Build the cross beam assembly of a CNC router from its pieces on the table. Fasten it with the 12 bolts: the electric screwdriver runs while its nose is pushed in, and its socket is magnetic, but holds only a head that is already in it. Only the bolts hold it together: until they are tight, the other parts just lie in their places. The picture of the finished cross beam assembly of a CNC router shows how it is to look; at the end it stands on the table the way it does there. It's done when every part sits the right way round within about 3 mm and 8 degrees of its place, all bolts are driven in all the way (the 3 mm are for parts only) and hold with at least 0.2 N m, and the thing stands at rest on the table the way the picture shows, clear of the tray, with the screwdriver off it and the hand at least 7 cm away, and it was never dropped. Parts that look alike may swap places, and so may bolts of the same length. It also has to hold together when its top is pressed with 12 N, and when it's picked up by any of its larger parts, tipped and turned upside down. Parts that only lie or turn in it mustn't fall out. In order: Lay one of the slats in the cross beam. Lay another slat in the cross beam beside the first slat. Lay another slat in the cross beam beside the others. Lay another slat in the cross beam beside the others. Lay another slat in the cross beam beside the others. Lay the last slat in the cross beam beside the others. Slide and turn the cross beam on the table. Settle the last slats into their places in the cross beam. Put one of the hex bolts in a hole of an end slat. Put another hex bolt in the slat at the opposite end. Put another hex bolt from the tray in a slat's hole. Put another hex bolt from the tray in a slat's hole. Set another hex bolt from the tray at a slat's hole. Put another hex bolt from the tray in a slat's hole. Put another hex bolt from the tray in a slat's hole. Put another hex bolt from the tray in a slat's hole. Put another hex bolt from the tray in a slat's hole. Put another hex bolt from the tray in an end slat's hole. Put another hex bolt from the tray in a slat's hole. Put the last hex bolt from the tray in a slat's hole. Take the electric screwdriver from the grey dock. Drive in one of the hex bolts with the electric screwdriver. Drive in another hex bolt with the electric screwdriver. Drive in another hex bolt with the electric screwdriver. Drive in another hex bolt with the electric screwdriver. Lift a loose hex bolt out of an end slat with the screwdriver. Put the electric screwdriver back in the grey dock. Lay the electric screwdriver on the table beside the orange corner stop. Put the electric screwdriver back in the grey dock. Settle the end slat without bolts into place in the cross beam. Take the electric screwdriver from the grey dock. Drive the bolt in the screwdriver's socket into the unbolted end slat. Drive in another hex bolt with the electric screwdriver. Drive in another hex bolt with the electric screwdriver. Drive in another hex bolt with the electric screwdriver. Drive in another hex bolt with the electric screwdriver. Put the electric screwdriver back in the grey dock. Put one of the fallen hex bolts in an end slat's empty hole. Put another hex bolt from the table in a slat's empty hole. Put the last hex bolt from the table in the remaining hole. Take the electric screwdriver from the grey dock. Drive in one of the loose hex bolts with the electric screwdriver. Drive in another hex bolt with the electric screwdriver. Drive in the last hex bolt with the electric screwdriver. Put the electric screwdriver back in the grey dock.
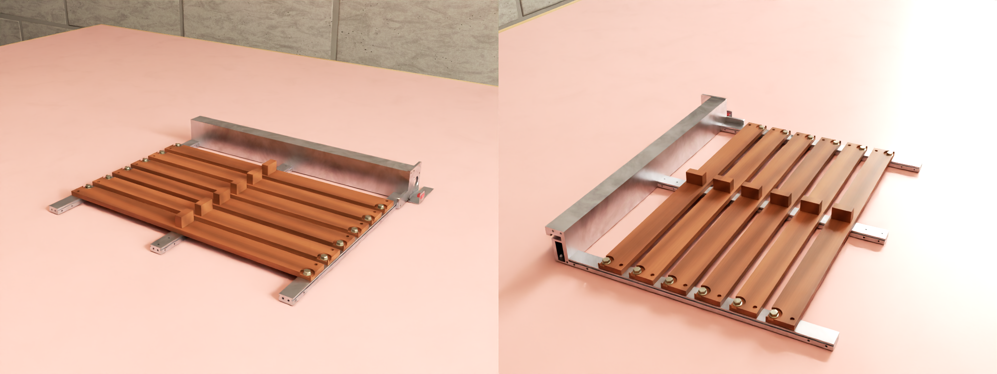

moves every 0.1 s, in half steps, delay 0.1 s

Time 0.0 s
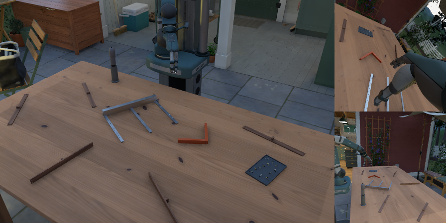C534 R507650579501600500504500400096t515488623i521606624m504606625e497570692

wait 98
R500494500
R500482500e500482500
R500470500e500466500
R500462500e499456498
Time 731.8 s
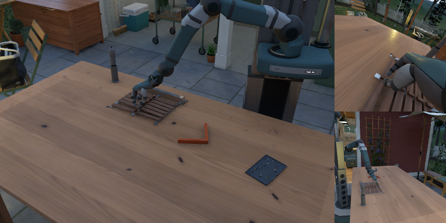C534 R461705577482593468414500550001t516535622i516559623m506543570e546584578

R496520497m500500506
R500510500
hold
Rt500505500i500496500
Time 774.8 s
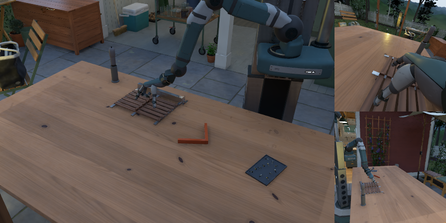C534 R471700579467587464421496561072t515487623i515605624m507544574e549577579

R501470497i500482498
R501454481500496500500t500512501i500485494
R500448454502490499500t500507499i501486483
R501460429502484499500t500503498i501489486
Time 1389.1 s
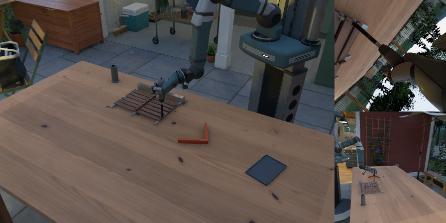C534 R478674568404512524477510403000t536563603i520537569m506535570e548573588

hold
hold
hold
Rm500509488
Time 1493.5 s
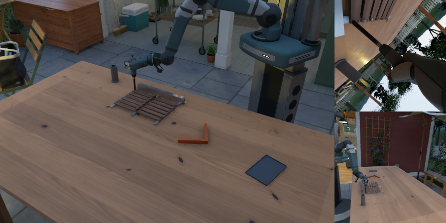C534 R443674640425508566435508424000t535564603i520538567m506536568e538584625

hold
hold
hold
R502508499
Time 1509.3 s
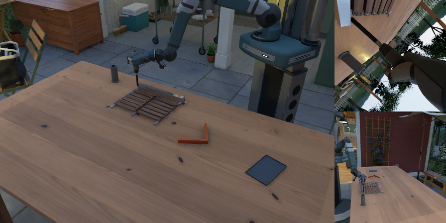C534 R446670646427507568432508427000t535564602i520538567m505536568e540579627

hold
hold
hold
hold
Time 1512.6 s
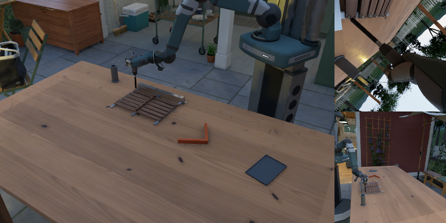C534 R444671641425506566434507425000t535564602i520538568m506536569e539581625

hold
hold
hold
hold
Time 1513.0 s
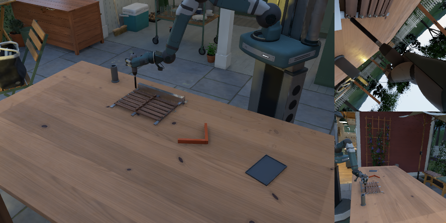C534 R444671641425506566435507425000t535564602i520538567m506536569e539581625

hold
hold
hold
hold
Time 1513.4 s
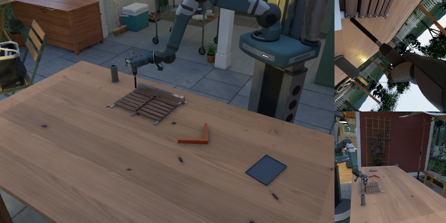C534 R444671641425506566435507425000t535564602i520538567m506536569e539581625

hold
hold
Ri501507490m500508489
hold
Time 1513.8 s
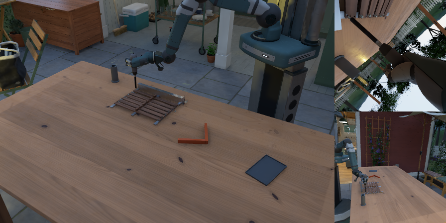C534 R444671641425506566435507425000t535564602i520538567m506536569e539581625

hold
hold
hold
hold
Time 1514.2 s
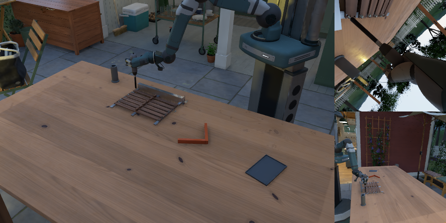C534 R444671641425506566435507425000t535564602i520538567m506536568e539581625

hold
hold
Ri500507490
hold
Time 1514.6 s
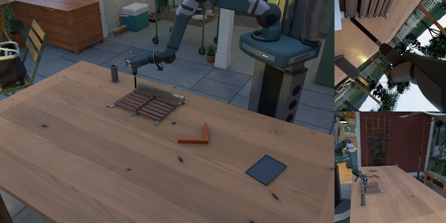C534 R444671641425506566435507425000t535564602i520538567m506536568e539581625

hold
hold
hold
hold
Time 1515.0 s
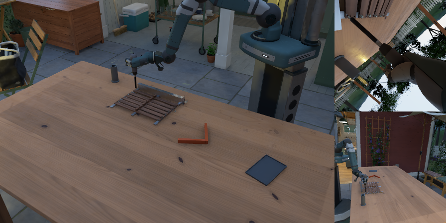C534 R444671641425506566435507425000t535564602i520538567m505536568e539581625

hold
hold
hold
hold
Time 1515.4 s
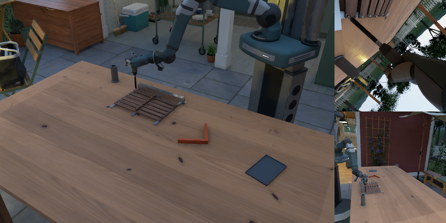C534 R444671641425506566435507425000t535564602i520538567m505536568e539581625

hold
hold
hold
hold
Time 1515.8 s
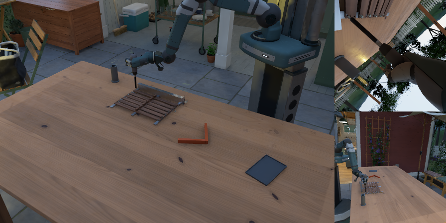C534 R444671641425506566435507425000t535564602i520538567m505536568e539581625

Ri500508491
hold
hold
hold
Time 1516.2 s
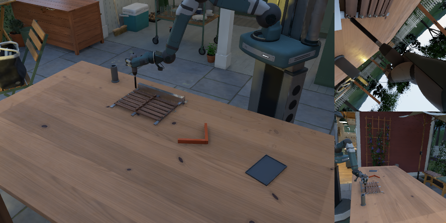C534 R444671641425506566435507425000t535564602i520538568m505536568e539581625

hold
hold
hold
Rm500508490
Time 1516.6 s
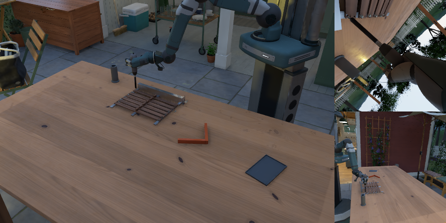C534 R444671641425506566435507425000t535564602i520538568m505536568e539581625

hold
Ri500507490
hold
hold
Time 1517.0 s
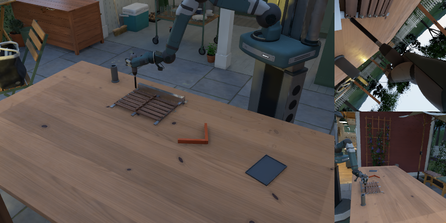C534 R444671641425506566435507425000t535564602i520538568m505536569e539581625

hold
hold
hold
hold
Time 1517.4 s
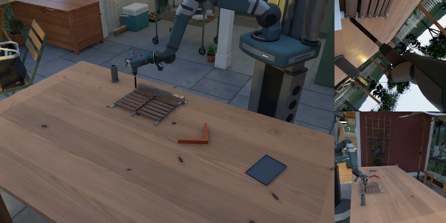C534 R444671641425506566435507425000t535564602i520538567m505536569e539581625

hold
hold
hold
Ri501507490
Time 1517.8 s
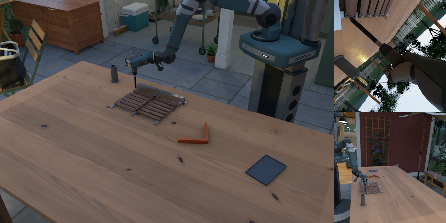C534 R444671641425506566435507425000t535564602i520538567m505536569e539581625

Rm500508489
hold
hold
hold
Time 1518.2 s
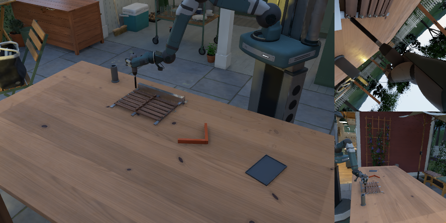C534 R444671641425506566435507425000t535564602i520538567m505536568e539581625

hold
hold
hold
hold
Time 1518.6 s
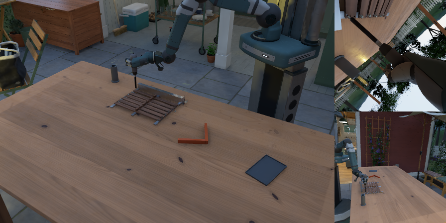C534 R444671641425506566435507425000t535564602i520538567m505536568e539581625

hold
hold
hold
hold
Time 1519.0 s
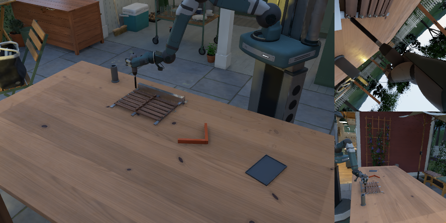C534 R444671641425506566435507425000t535564602i520538567m505536568e539581625

Ri500507491
hold
hold
hold
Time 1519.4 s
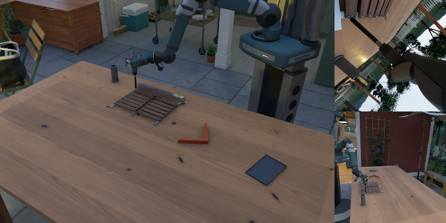C534 R444671641425506566435507425000t535564602i520538567m505536568e539581625

Rm501508490
hold
hold
hold
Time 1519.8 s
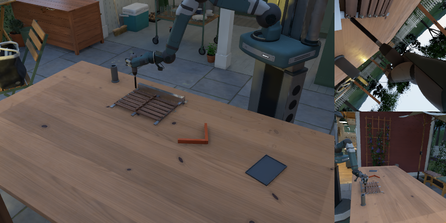C534 R444671641425506566435507425000t535564602i520538567m506536569e539581625

hold
hold
hold
hold
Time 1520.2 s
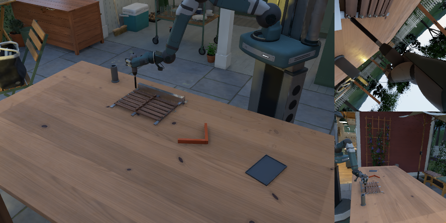C534 R444671641425506566435507425000t535564602i520538567m506536569e539581625

hold
R500500500
R499502498m500508489
hold
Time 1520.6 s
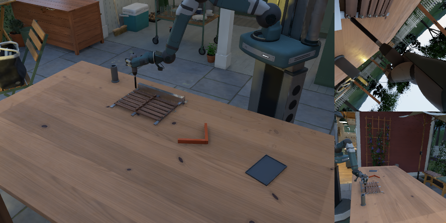C534 R444671641425506566435507425000t535564602i520538567m506536569e539581625

R501500497
R502500499
R500502500
R500502500
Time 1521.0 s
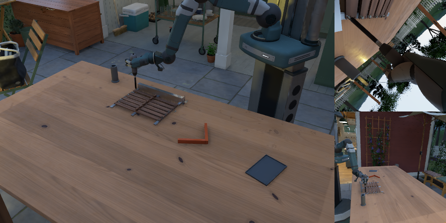C534 R444671640425506566435507425000t535564602i520538567m506536568e539582625

R500502500
hold
hold
hold
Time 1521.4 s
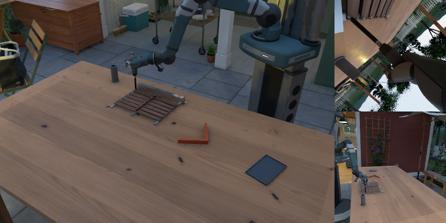C534 R444672640425506566435507425000t535564602i520538567m506536568e538582625

hold
Rm500508490
hold
hold
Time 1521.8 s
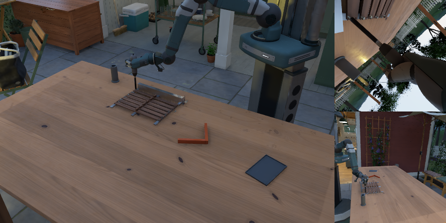C534 R444672640425506566435507425000t535564602i520538567m506536568e538582625

hold
hold
hold
hold
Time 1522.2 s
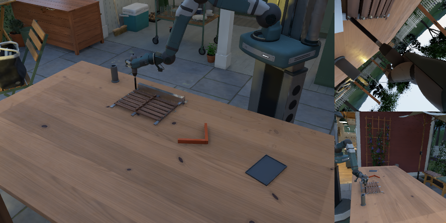C534 R444672640425506566435507425000t535564602i520538567m505536569e538582625

hold
hold
hold
hold
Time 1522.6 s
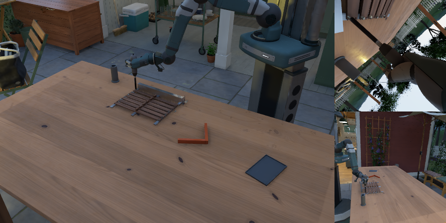C534 R444672640425506566435507425000t535564602i520538567m505536569e538582625

hold
hold
hold
hold
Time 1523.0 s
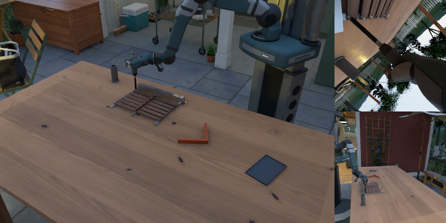C534 R444672640425506566435507425000t535564602i520538567m505536569e538582625

hold
hold
hold
hold
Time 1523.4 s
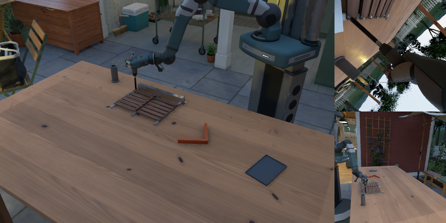C534 R444672640425506566435507425000t535564602i520538567m505536569e538582625

hold
hold
hold
hold
